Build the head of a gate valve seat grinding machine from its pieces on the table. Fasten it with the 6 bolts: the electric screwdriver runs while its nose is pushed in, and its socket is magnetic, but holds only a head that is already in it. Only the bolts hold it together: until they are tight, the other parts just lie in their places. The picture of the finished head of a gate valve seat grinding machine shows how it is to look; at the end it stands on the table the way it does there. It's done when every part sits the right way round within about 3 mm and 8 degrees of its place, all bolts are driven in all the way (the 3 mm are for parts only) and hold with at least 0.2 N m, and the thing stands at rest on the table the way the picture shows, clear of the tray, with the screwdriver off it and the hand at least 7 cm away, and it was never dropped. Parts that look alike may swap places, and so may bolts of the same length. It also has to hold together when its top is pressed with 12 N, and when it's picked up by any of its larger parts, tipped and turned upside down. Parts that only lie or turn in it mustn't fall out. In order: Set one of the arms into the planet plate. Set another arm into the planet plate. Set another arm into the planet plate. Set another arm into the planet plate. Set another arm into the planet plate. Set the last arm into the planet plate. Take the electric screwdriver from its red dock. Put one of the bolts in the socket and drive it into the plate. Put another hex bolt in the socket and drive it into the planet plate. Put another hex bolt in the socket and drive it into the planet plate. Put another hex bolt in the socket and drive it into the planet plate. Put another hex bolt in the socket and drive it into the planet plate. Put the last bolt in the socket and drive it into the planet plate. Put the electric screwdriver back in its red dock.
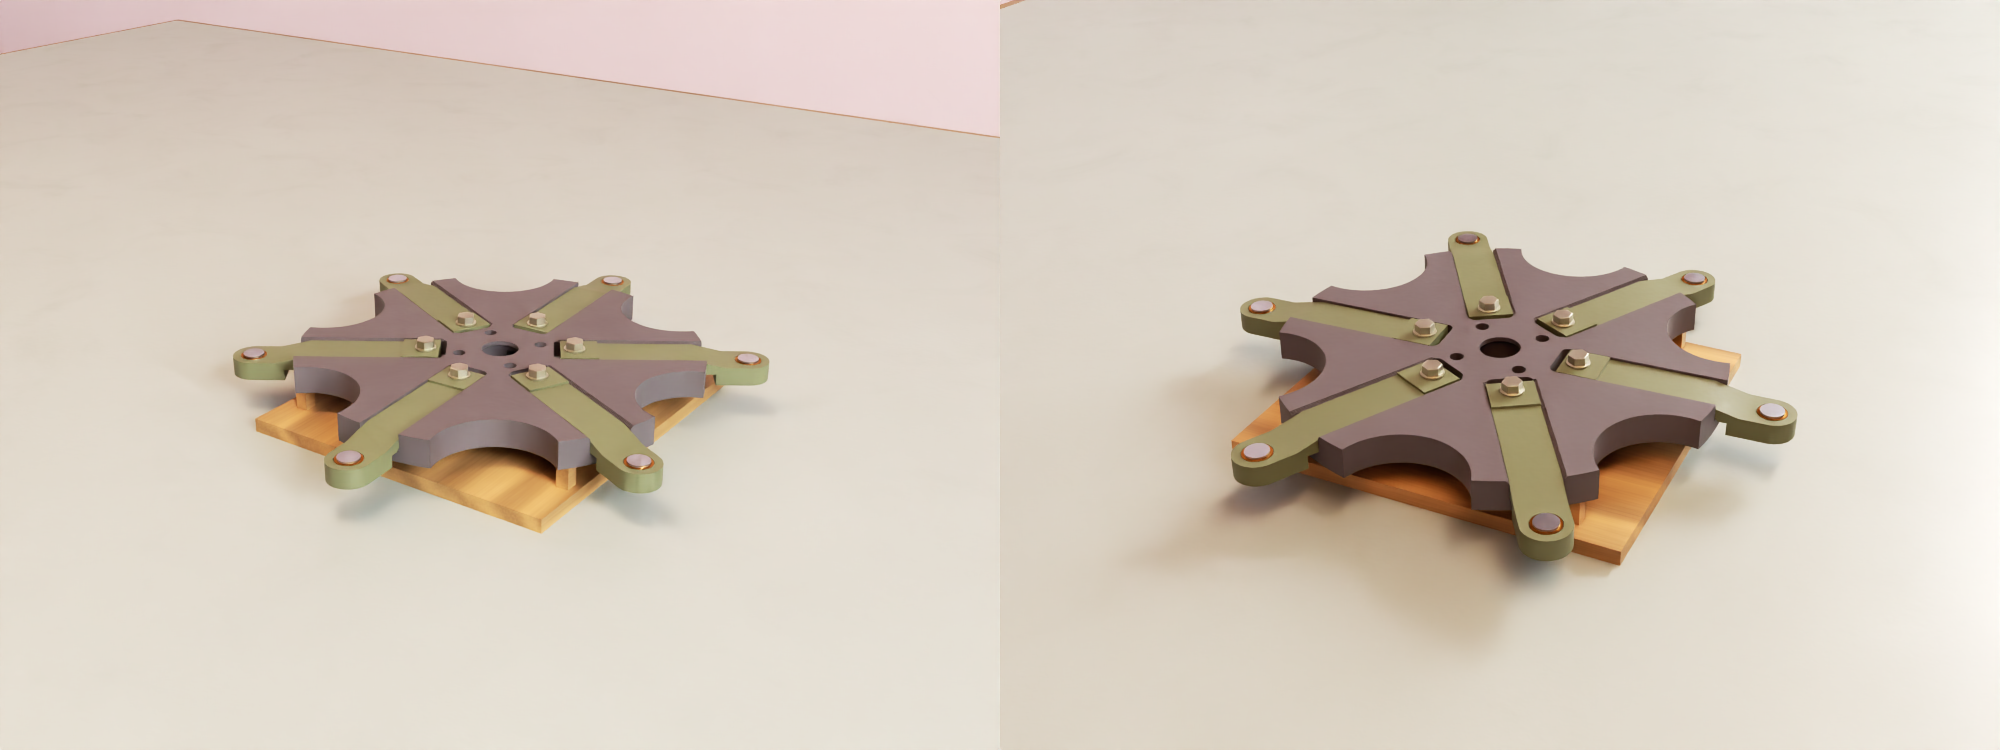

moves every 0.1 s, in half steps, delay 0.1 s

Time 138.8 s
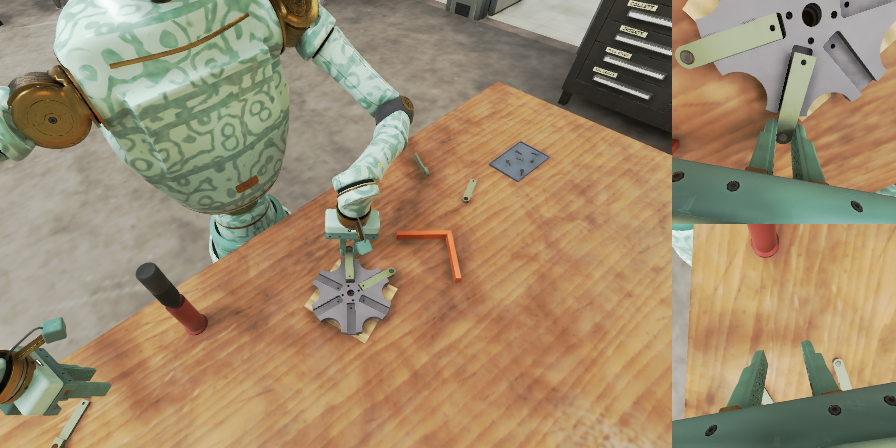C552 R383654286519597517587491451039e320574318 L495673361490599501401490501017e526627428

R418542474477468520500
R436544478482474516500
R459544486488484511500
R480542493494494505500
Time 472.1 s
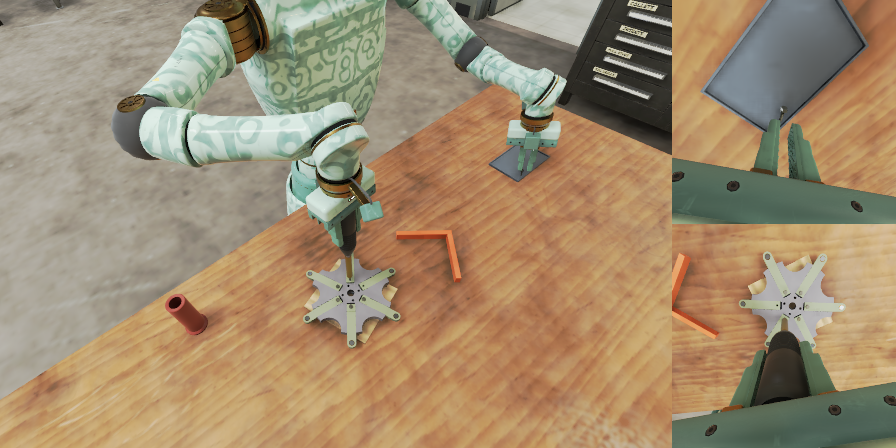C552 R495630342503600498429501430035e423576357 L615672422511598486592484464011e588630498

R498502501
R500502503
R500500503
R500502503
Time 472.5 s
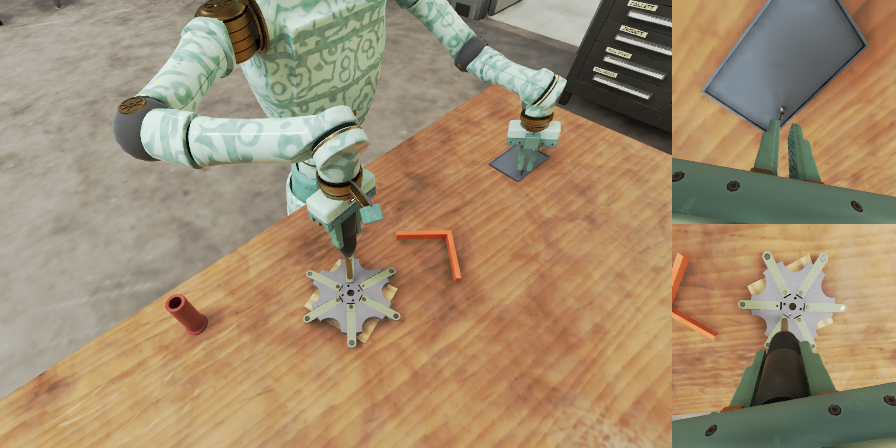C552 R495631342503600498429501430035e423577357 L615672422511598486592484464011e588630498

R498504501
R500504500
R500502500
R500502503
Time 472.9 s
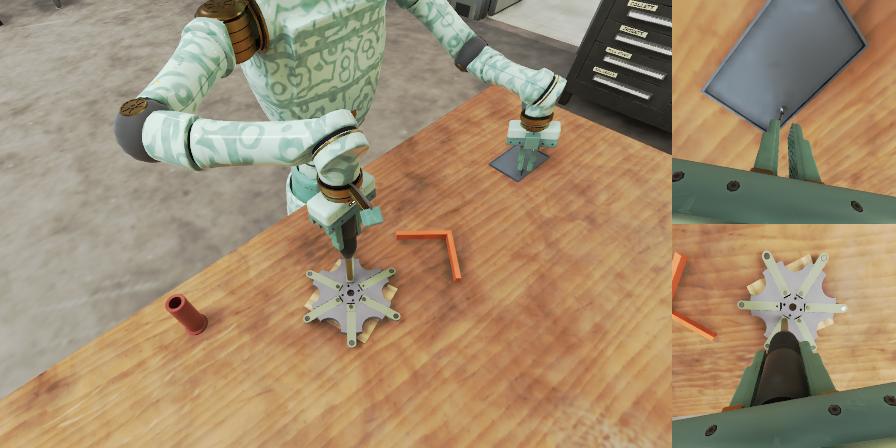C552 R495632342503600498429501430035e423578357 L615672422511598486592484464011e588630498

R498496501
hold
hold
hold
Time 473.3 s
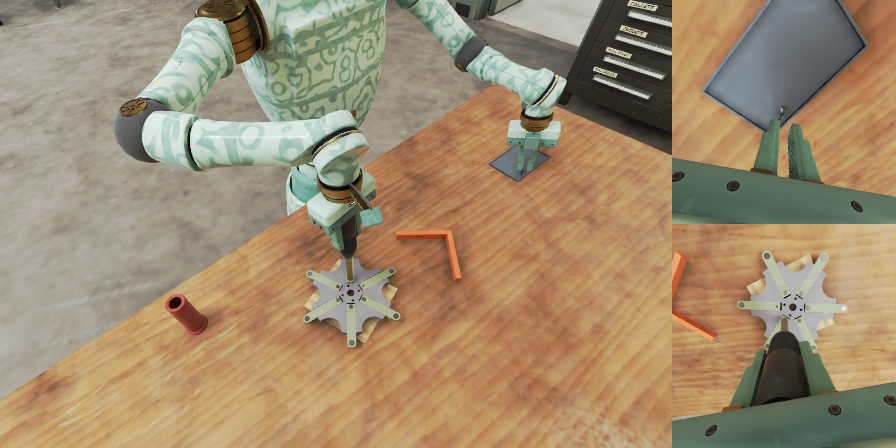C552 R495632342503600498429501430035e423578357 L615672422511598486592484464011e588630498

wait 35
R500498503 L498500501
R498500501 L500502500
R498504501 L500506500
R500508500 L499508498
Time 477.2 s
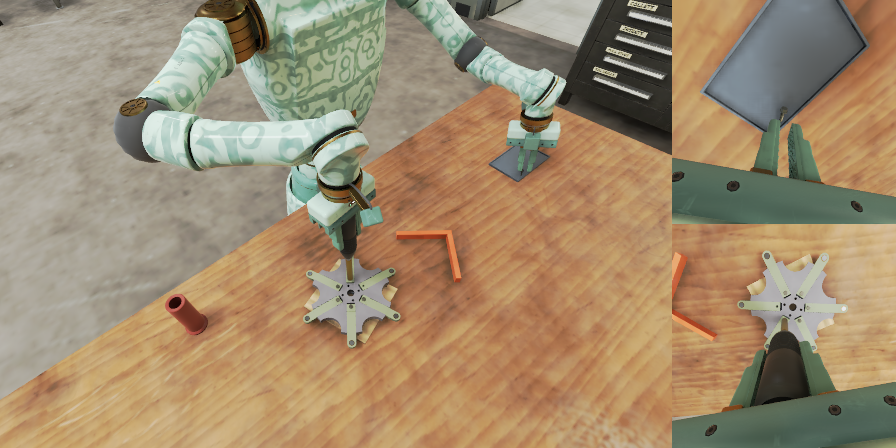C552 R495632342503600498429501430035e423578357 L615673422511598486592484464011e588630498

R500510500 L499510498
R500510500 L502510499
R498510501 L500510500
L499508498
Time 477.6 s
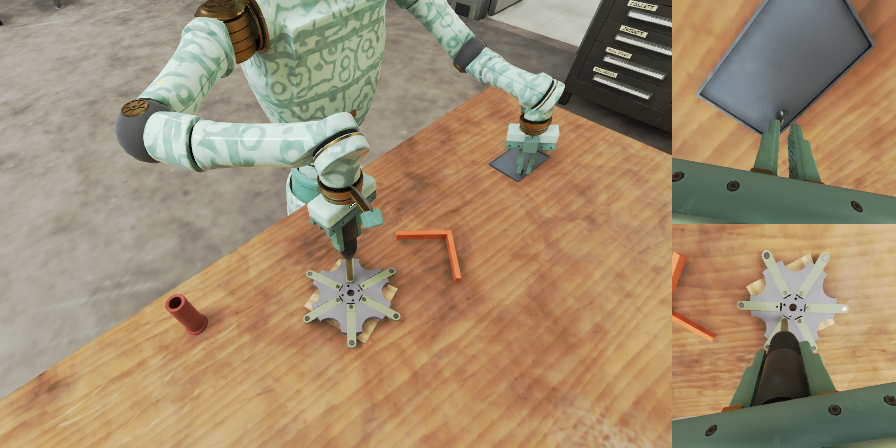C552 R495633342503600498429501430035e423578357 L615675422511598486592484464011e587630498

L499508498
L500508500
R498508501 L500506500
L500504500
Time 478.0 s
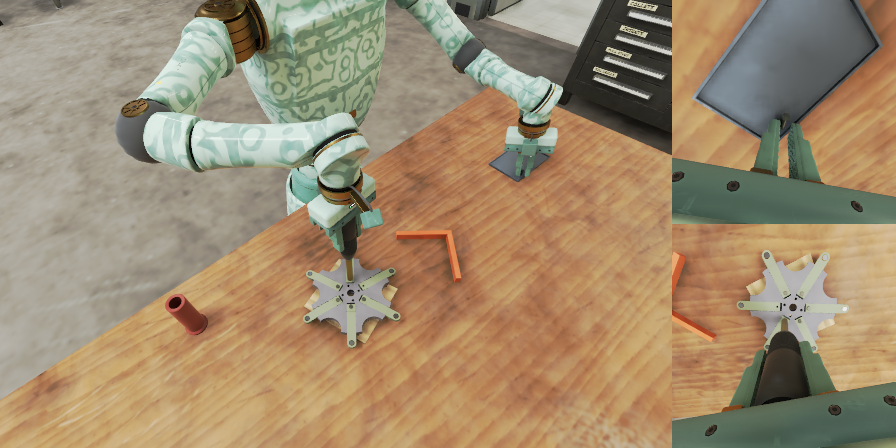C552 R495634342503600498429501430035e423578357 L615677422511598486592484463011e587631498

hold
R500508500
R500510500
hold
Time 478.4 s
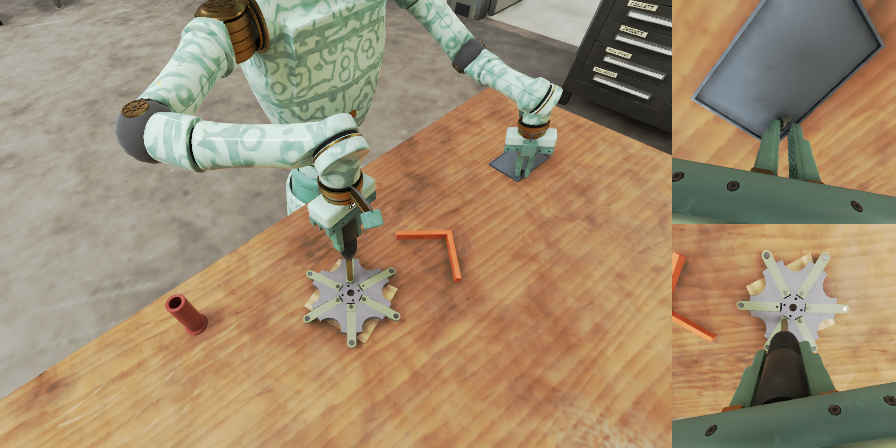C552 R495634342503600498429500430035e423578357 L615678422511598486592484464011e587631498

R498508501 L500500500498500501497
hold
hold
L500500500500500500494
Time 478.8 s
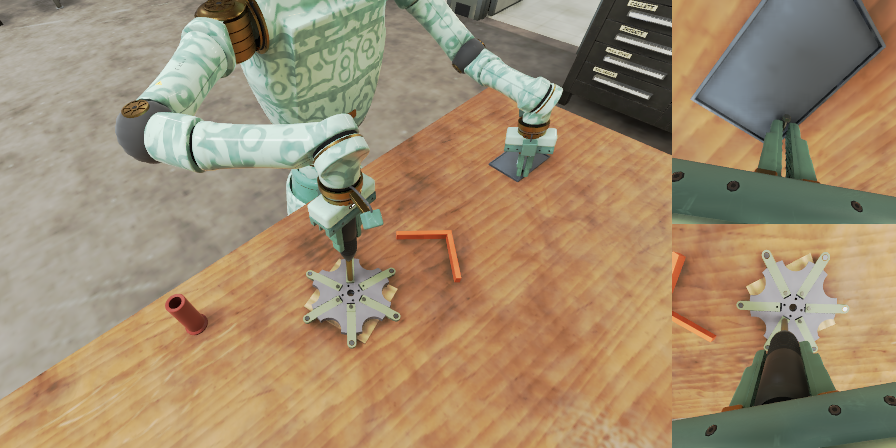C552 R495634342503600498429500430035e423579357 L615678422511598485592484464006e587631498

hold
R497508500
hold
R500508500
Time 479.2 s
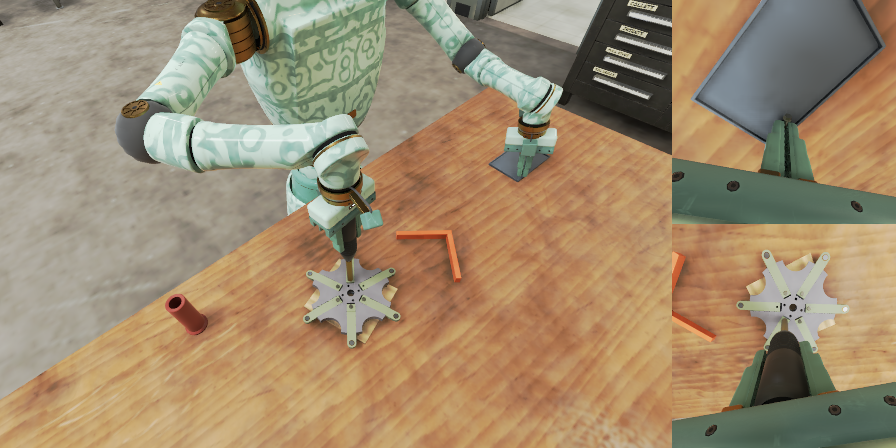C552 R495634342503600498429501430035e423579357 L615678422511598485592484464003e587631498

R500508500
L498498501
L497496502
R498508501 L494496505
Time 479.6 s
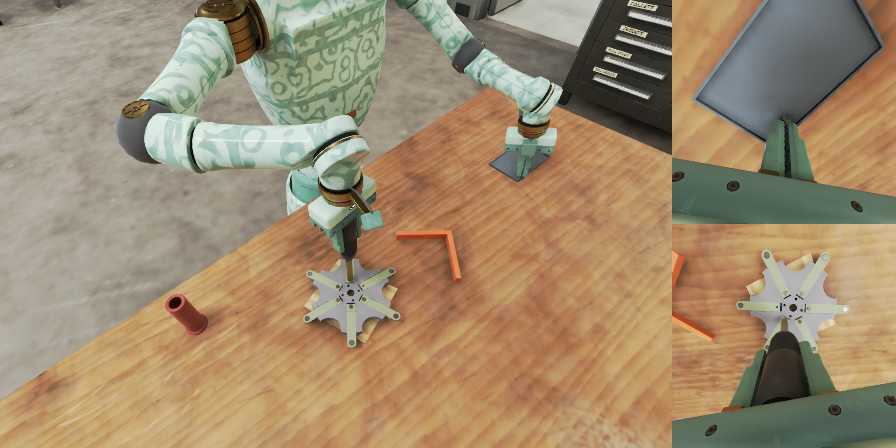C552 R495634342503600498429501430035e423579357 L615677422511598485592484464003e587631498

L493498508
L493500508
L493500508
R500508500 L493500508
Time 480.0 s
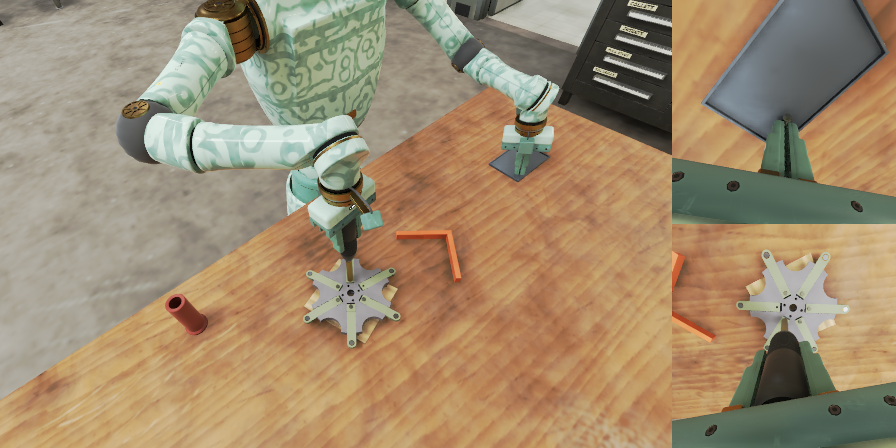C552 R495634342503600498429501430035e423579357 L614677423511598485592484464003e587631500

L495500506
L498502504500500500515
R498508501 L498502501502500499508
hold
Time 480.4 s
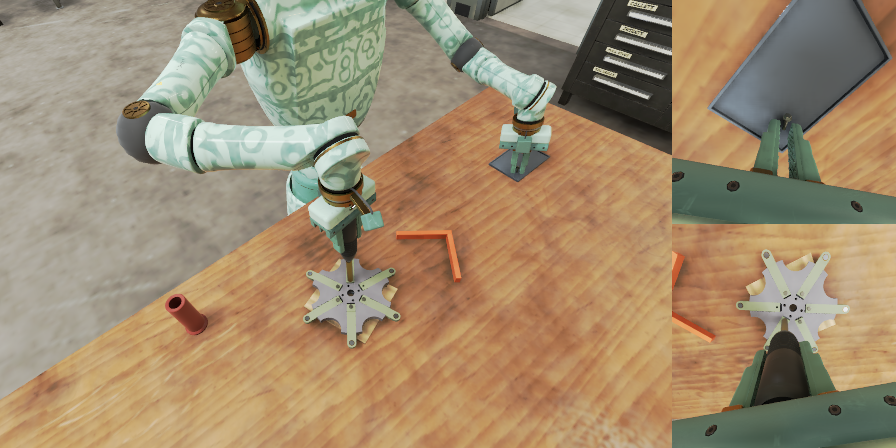C552 R495635342503600498429501430035e423579357 L613677425511598485592484464018e586632502

L498498501
L500496500
L500492500
R499508498 L500490500
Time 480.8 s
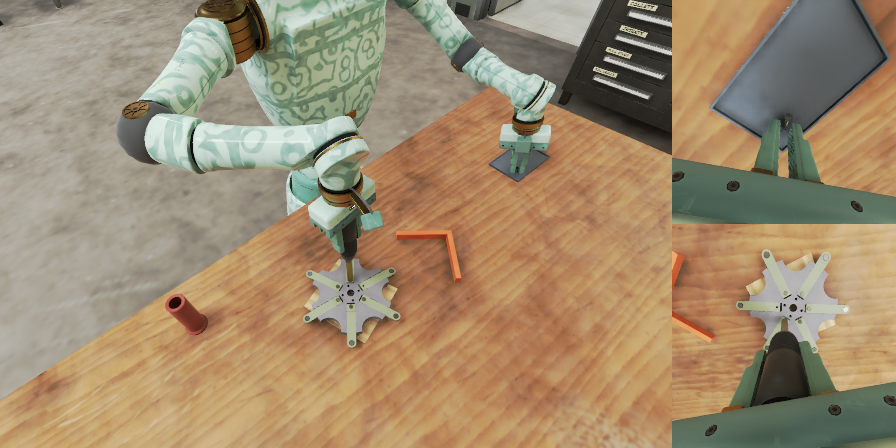C552 R495635342503600498429500429035e423579357 L613677425511598486592484464011e586632501

L500488500504500505500
R500508500 L499490498509498508503
L499490498513498510500
L500490500514500512500
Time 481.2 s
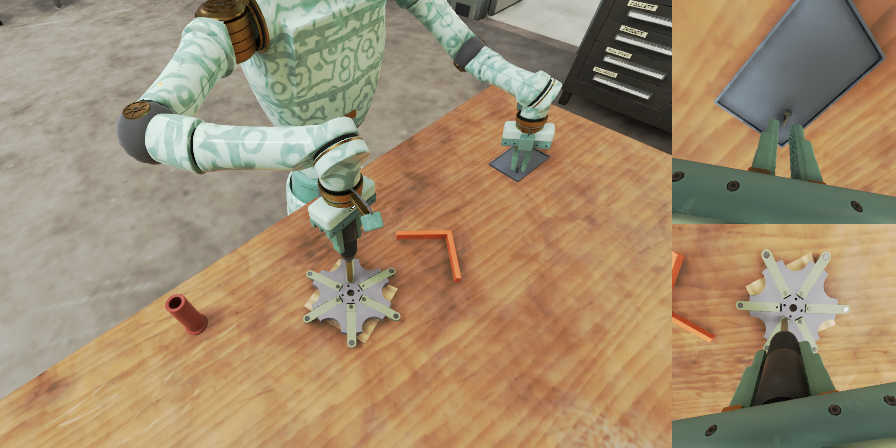C552 R495635342503600498429501430035e423579357 L613675425508599489592488464014e587630499

L500490500513500510500
L498492501510500507500
L498494501506500505500
hold
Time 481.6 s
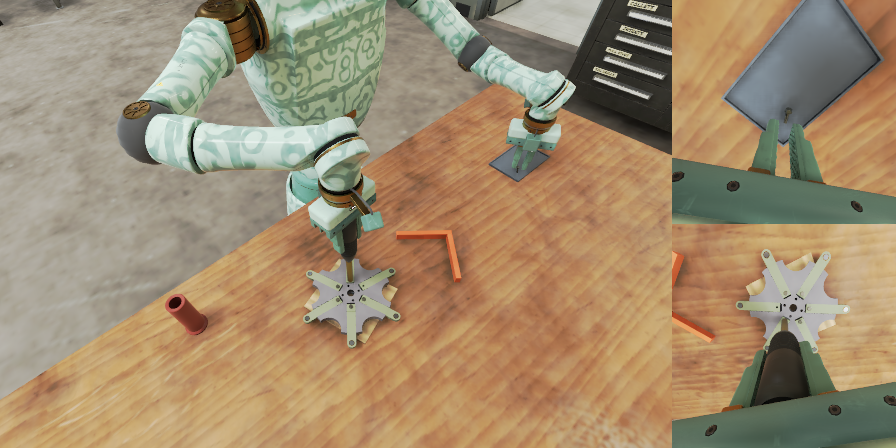C552 R495635342503600498429501430035e423579357 L613673425501600498593499463014e589628494

hold
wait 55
R498506501 L500502500500500500503
R498502501 L500506500
R498498501 L502512499500498500495
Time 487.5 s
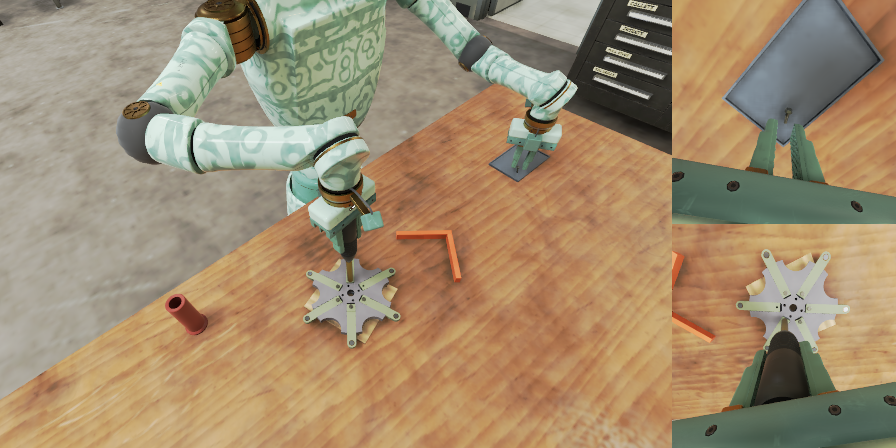C552 R495635342503600498429501430035e423579357 L613673425500600499593500463017e589627493

R498498501 L502516499
L500518500502498499500
L500516500
L500514500500498500500
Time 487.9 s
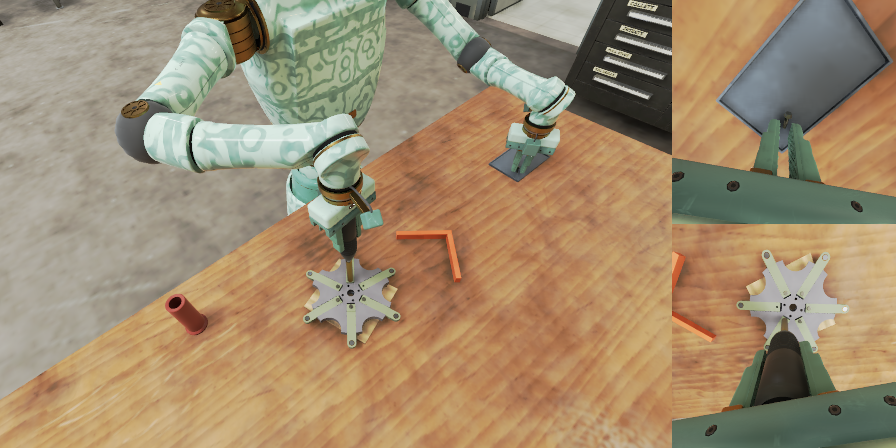C552 R495634342503600498429501430035e423579357 L613677425500600500594500465011e588628493

L498510501
L498506501
hold
hold
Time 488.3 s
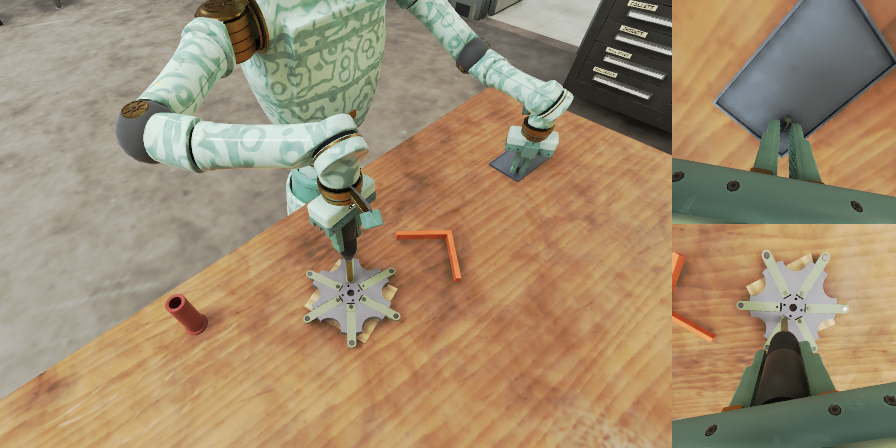C552 R495634342503600498429501430035e423579357 L613678425500600499594500465011e588628493

hold
L500504500500500500497
hold
hold
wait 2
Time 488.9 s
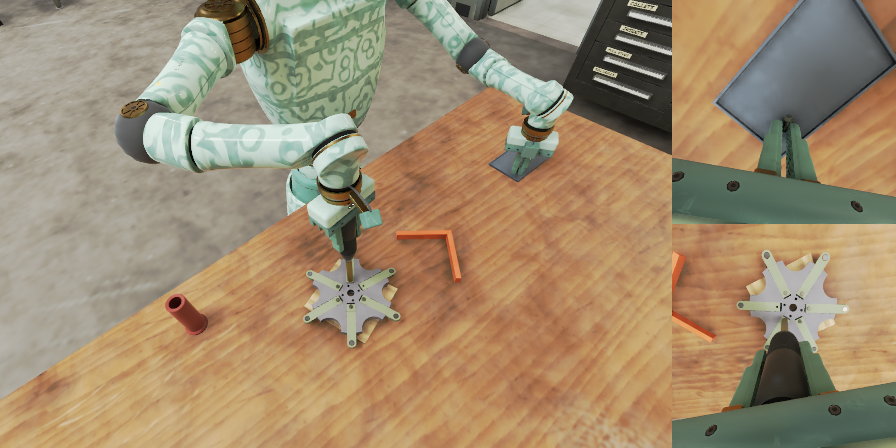C552 R495634342503600498429501430035e423579357 L613678425500600499594500465007e588628493

L501504502500500500493
hold
hold
hold
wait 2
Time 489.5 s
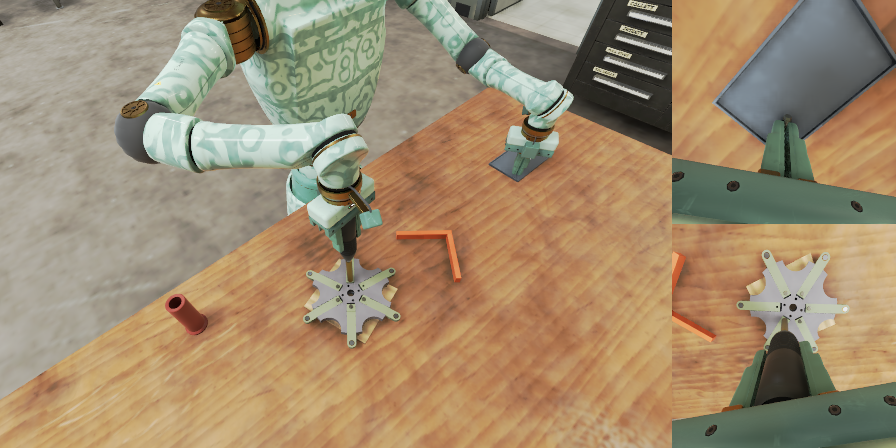C552 R495634342503600498429501430035e423579357 L613678425500600499594500465003e588628493

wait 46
R500502500 L501502502
R500498500 L501494502
R500492500 L498484501
R504478505 L492468496500496503500
R508462511500502500500 L481456492498488507500
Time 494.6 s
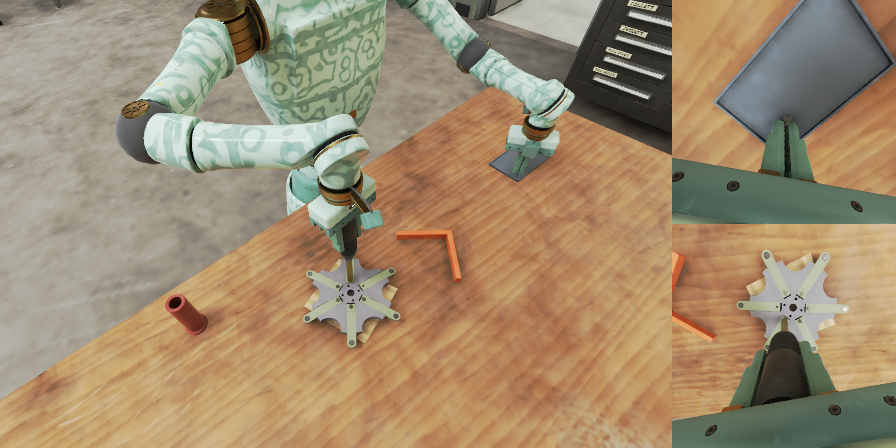C552 R495634342503600498429501430035e423579357 L613677425500600499594500465003e588628493

R521452527500508500500 L466452485498476517500
R533450543500512500500 L452456476498464524500
R545448559500516500500 L439464469501454532500
R553448573500518500500 L427472463503448538500e495494474
